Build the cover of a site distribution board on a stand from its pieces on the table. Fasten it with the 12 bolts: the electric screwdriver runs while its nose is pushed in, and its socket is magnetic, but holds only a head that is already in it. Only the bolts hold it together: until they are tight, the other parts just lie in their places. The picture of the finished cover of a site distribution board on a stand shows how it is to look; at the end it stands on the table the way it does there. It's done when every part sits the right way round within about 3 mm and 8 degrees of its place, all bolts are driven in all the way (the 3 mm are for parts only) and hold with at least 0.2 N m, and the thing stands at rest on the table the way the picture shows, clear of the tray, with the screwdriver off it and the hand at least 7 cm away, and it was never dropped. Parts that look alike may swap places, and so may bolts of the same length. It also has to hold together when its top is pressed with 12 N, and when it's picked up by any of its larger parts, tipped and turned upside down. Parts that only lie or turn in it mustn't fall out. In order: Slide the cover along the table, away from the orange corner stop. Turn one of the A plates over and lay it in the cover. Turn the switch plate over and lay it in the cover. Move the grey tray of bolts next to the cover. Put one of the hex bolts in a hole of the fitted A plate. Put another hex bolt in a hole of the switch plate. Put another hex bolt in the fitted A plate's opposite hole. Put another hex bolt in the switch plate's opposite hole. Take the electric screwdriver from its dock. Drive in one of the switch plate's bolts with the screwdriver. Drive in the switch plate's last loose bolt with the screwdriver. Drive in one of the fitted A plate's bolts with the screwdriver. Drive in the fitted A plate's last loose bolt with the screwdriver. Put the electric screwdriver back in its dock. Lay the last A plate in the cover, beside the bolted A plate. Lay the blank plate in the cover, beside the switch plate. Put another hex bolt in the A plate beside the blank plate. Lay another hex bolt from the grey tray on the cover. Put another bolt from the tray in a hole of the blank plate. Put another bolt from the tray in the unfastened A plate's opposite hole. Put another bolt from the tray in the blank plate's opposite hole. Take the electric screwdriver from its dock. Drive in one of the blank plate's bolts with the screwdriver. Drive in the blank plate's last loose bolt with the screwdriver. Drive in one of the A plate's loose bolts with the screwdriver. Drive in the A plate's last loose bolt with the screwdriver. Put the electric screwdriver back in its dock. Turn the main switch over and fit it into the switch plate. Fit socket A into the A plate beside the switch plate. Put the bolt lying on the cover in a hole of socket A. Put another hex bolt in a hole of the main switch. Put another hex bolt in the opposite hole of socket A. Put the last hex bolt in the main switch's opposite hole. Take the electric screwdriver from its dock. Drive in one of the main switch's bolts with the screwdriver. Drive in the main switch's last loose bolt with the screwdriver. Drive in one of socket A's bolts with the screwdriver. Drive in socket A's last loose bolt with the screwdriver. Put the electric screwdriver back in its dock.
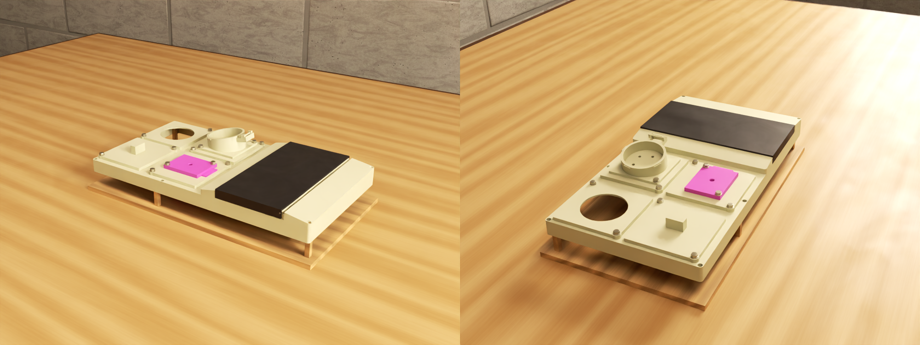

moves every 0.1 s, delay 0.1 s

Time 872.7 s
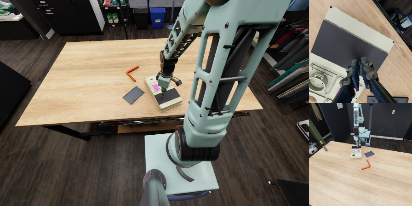C560 R516644351499600500467500406007e530503300

R491500500500466500500
R492501500500467500500
R494503500500473500500
R495505501500481500500
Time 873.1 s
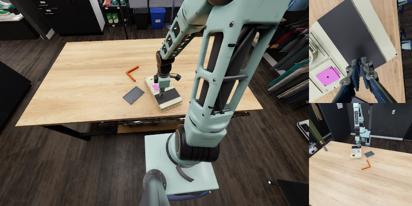C560 R512644351499600500517500402007e532504302

R497506501500489500500
R499505500
R500503500
R500501500
